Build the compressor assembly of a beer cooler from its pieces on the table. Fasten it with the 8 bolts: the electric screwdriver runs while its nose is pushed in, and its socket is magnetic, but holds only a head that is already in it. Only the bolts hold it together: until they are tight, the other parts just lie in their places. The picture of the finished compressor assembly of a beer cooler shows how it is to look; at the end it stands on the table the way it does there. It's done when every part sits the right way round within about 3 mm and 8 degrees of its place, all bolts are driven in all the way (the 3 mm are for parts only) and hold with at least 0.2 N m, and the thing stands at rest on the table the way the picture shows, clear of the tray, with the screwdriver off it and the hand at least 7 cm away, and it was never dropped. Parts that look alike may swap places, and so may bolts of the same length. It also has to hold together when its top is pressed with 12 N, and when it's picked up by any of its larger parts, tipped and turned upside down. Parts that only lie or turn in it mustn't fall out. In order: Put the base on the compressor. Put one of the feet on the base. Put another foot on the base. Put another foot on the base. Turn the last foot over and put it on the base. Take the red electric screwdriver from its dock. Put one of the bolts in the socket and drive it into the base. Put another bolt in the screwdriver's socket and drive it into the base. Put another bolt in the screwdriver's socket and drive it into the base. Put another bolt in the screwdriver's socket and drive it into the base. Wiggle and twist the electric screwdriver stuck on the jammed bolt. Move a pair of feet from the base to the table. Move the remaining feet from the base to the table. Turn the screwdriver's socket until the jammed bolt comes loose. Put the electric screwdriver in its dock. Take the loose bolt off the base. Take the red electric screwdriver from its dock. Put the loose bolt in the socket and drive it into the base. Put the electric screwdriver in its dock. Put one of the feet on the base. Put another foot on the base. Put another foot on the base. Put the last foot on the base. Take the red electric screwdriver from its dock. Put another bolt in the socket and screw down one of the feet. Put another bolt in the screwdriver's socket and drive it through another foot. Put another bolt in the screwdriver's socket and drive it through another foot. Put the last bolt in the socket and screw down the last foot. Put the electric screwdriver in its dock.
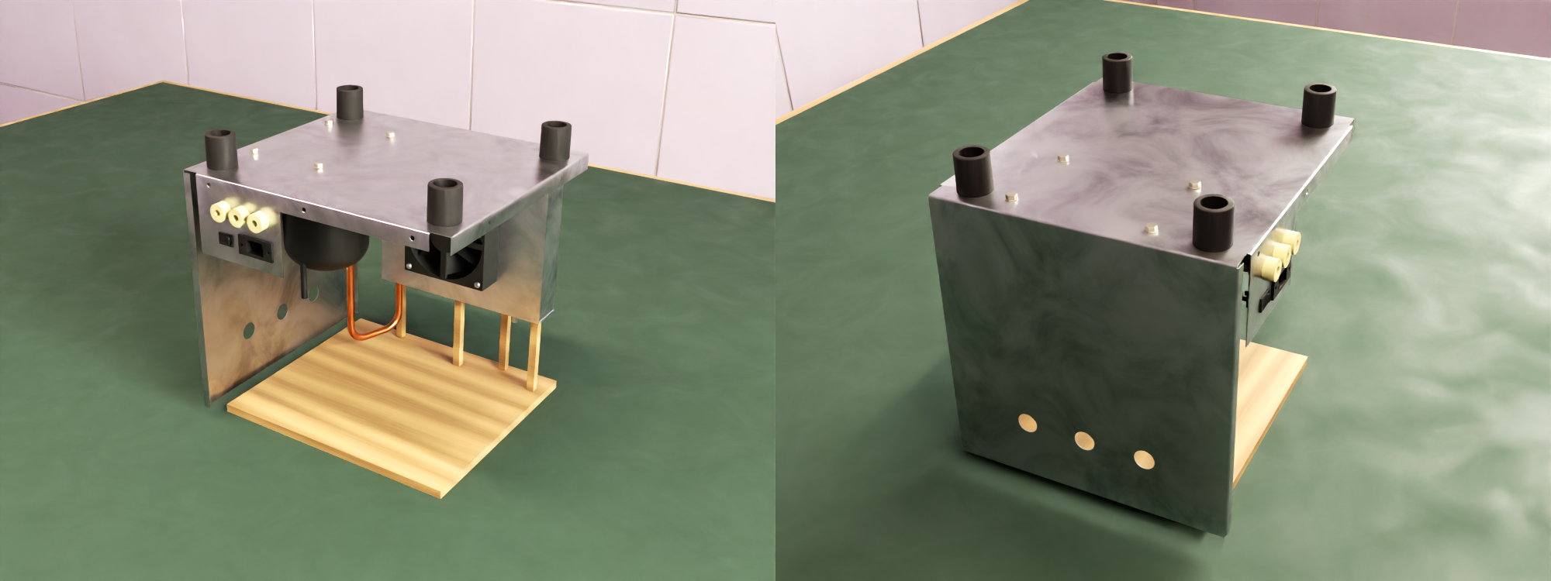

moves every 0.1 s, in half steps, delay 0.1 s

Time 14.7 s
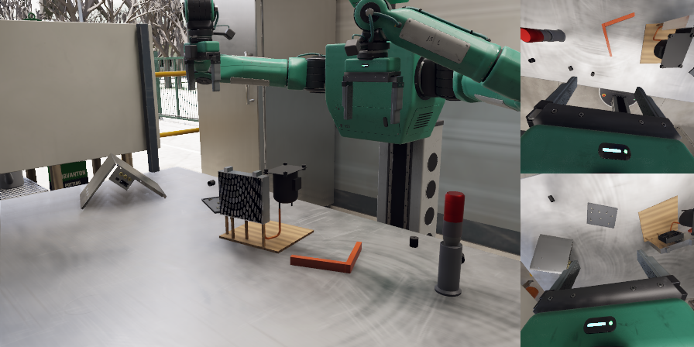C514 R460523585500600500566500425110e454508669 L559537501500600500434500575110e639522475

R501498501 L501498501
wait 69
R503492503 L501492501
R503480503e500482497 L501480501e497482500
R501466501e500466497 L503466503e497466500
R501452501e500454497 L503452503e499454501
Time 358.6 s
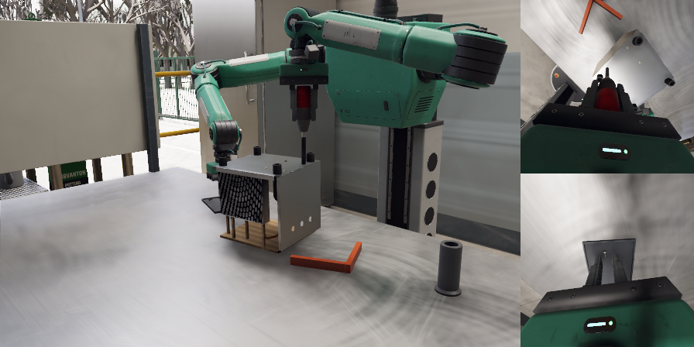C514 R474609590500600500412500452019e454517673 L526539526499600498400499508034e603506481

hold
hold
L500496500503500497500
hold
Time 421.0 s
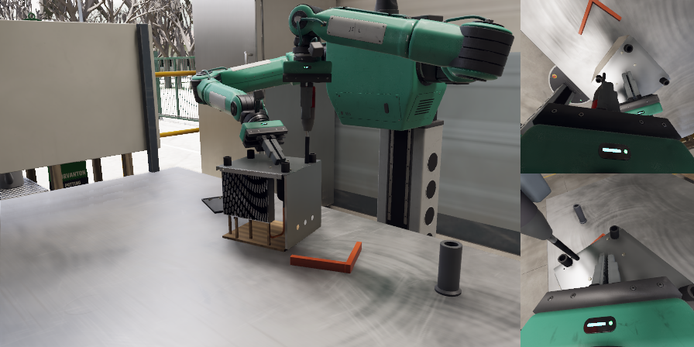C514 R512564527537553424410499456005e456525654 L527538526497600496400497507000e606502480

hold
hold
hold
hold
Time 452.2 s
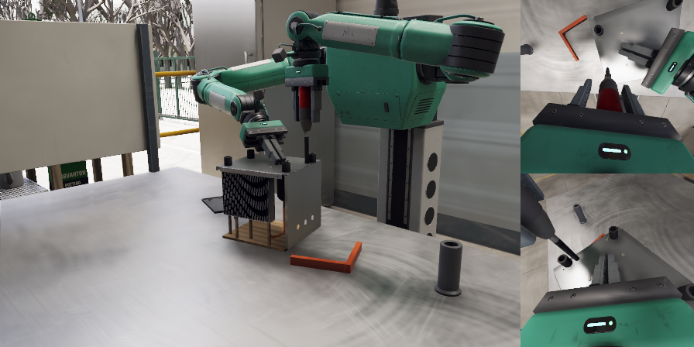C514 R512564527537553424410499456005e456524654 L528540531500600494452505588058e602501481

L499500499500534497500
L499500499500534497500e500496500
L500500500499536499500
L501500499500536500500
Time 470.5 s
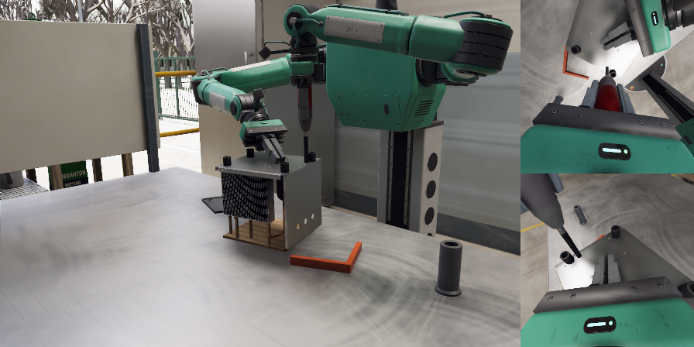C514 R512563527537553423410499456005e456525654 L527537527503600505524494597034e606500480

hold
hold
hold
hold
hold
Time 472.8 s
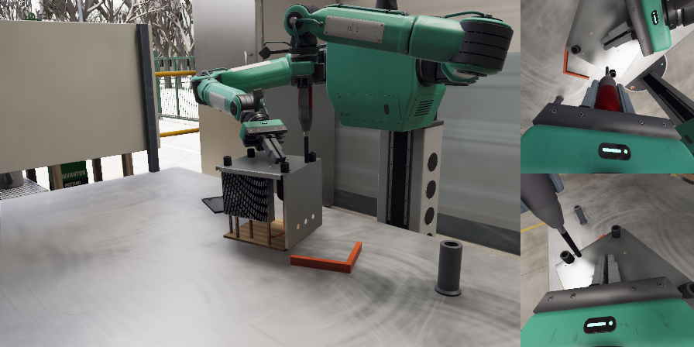C514 R512563527537553424410499456005e456525654 L527537527503600505524495597034e606500480

hold
hold
hold
hold
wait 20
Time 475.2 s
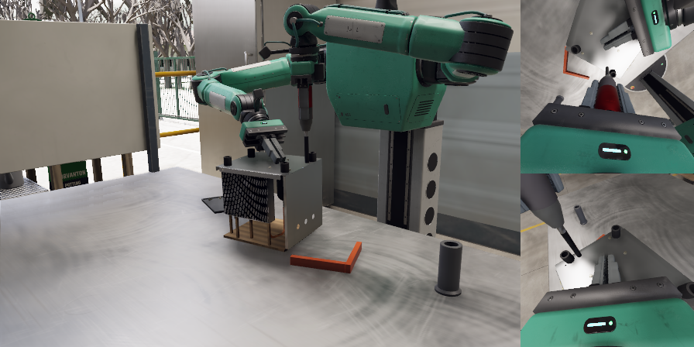C514 R512563527537553424410499456005e456525654 L527537527503600505524494597034e606500480

hold
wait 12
L500500497523498498500
L501500501518498500500
L503500506514498501500
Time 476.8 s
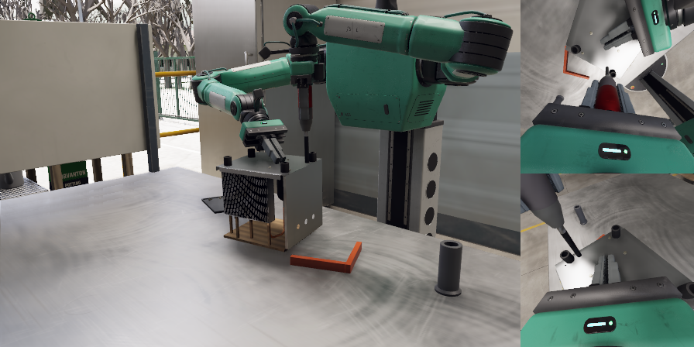C514 R512563527537553424410499456005e456525654 L527537527503600504524495597034e605500480

L501500504514498501500
L499498501
hold
hold
hold
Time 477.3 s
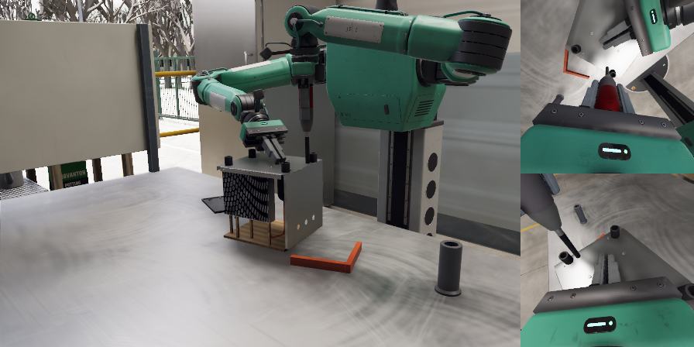C514 R512564527537553424410499456005e456525654 L528538528503600503524497597034e605500481

hold
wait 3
L499496499514500501500
L500496506510500502500
L501496507507498502500
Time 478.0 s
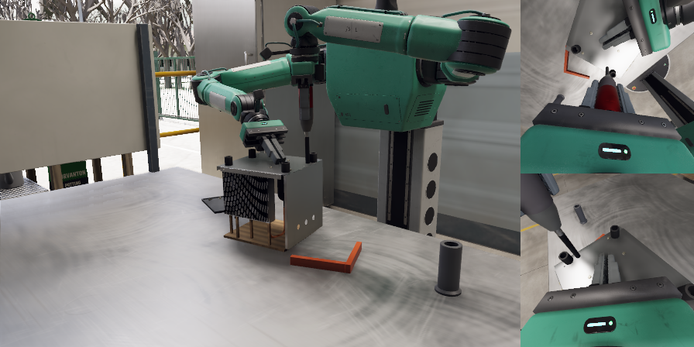C514 R512564527537553424410499456005e456525654 L528538529503600501524499597034e605499481

hold
L497494500511500501500
L497494497
hold
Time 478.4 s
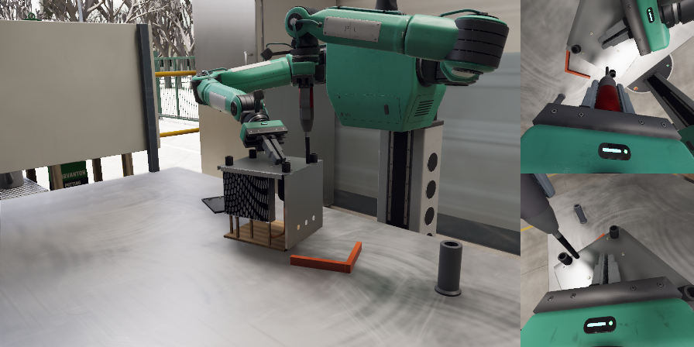C514 R512564527537553424410499456005e456525654 L528538530502600499524500597034e604499481

hold
hold
hold
hold
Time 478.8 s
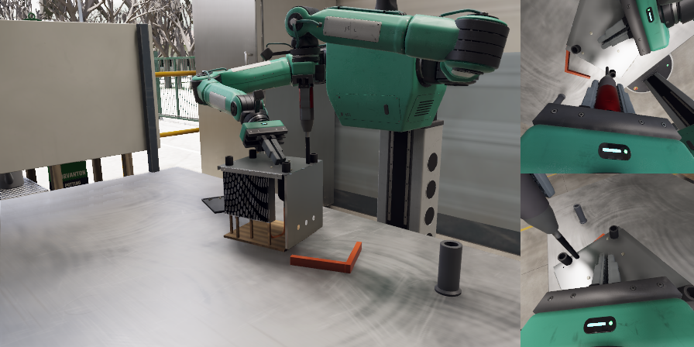C514 R512564527537553424410499456005e456525654 L528538530502600499524500597034e604499481

hold
L497494500510498502500
L498494504504498502500
L498494504503500503500
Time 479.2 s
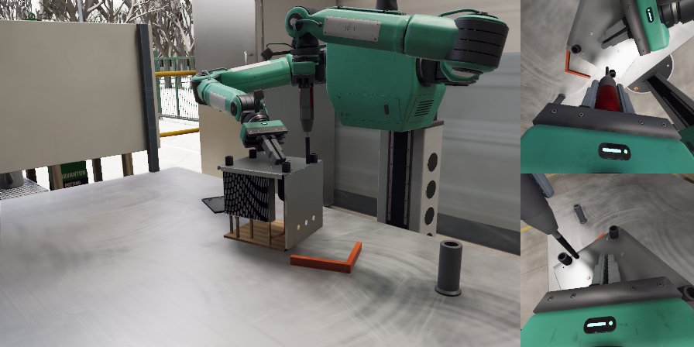C514 R512564527537553424410499456005e456525654 L528538530502600497524503597034e603498481

L499494501
L497496500
hold
L497496500
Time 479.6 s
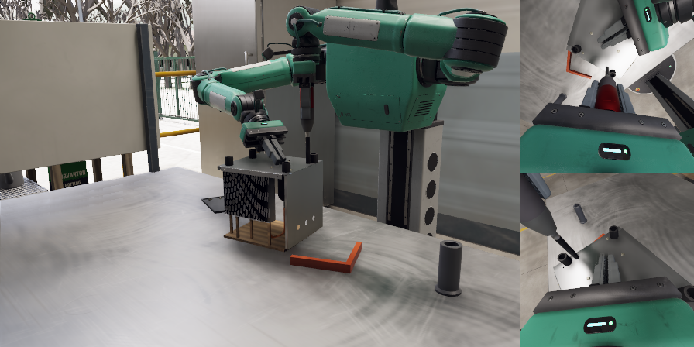C514 R512564527537553424410499456005e456525654 L528538530502600496524503597033e603498481

hold
hold
hold
hold
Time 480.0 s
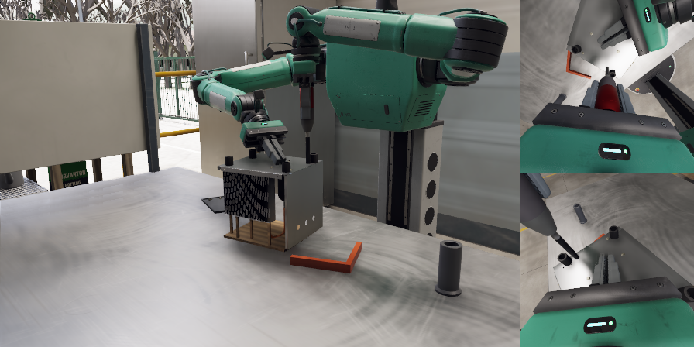C514 R512564527537553424410499456005e456525654 L528538531501600496524504597034e603498481

hold
L498498504503498500500
L500498508499498501500
L498500507499500501500
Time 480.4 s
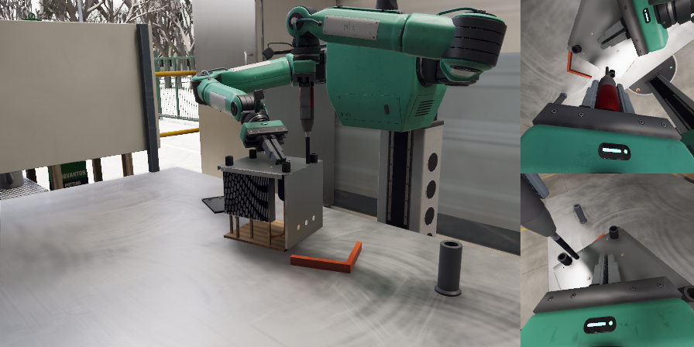C514 R512564527537553424410499456005e456525654 L528538531501600494523506597033e603497482

hold
L499500501
hold
hold
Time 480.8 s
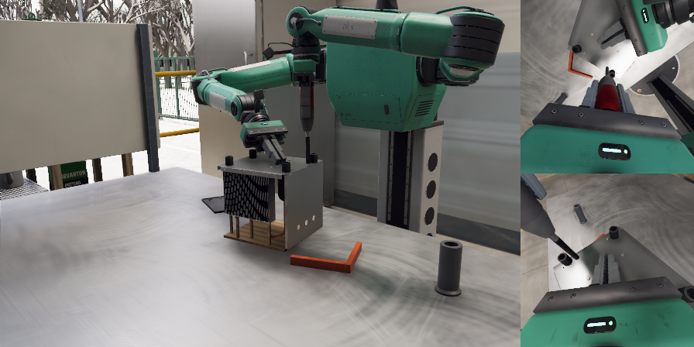C514 R512564527537553424410499456005e456525654 L528538532501600492524507597033e602497482

hold
hold
hold
hold
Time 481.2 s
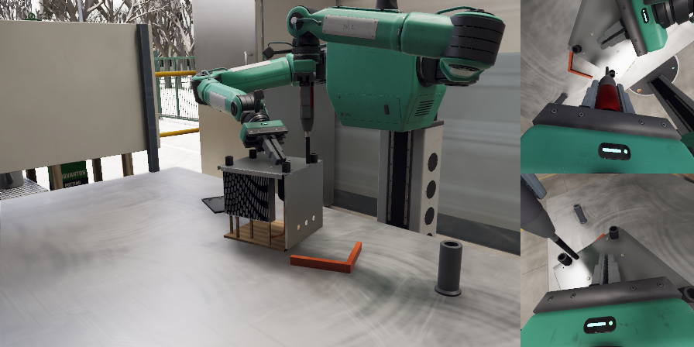C514 R512564527537553424410499456005e456525654 L528538531501600493524507597034e602497482

hold
R500544503
R500548503
R501550504
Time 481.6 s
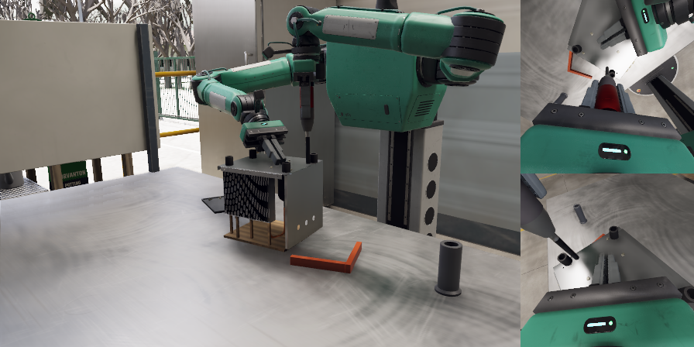C514 R512564527537553424410499456005e456525654 L528538532500600493524507597033e602497482

R501552504
hold
hold
hold
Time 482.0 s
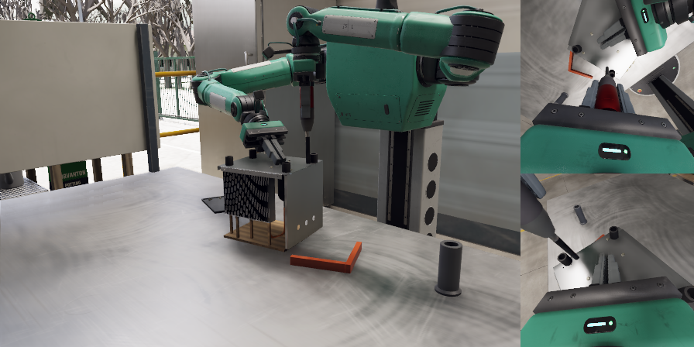C514 R512564527537552423410499456005e456526654 L528538532501600492524507597033e602497482

hold
L499502501503500500490
L499502501503500500490
L500500503500500500490e499494501
